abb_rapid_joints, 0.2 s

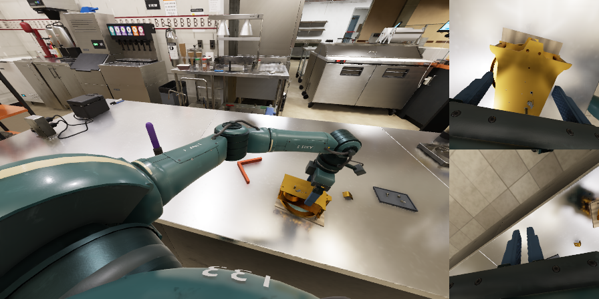R joints 108 65 -93 101 -80 102 -143, 439 -341 265, 0 0 -100, 0 100 0, 11. L joints 80 5 -85 58 -102 91 -26, 547 18 84, -1 6 -100, -98 -18 0, 102. Torso joints 346. Base. Head 38 38. Camera 97 53 527, 62 49 -62, 62 -79 0
T_ROB_R: MoveAbsJ [108.3,64.7,-92.8,100.6,-79.6,102.1,-143.2], vmax, fine, tool0;
T_ROB_R: g_MoveTo 11.4;
T_ROB_L: MoveAbsJ [79.8,4.6,-85.4,58.4,-101.8,91.1,-26.1], vmax, fine, tool0;
T_ROB_L: g_MoveTo 102.3;
Set_torso [346.0];
Set_base [0.0,0.0,0.0];
Set_head [38.0,38.0];

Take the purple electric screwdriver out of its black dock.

T_ROB_L: MoveAbsJ [80.0,4.7,-85.3,58.5,-101.7,91.4,-26.1], vmax, fine, tool0;
